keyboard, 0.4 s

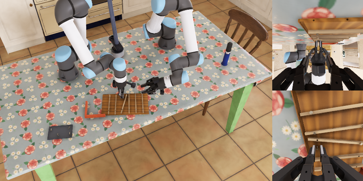R -114 1352 1216, 0 100 -1, -11 0 -99, 12. L 34 1298 1221, -93 37 0, 0 -1 -100, 48. Camera 2151, -1 73 68, 100 1 0

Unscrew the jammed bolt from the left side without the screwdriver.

R> e10
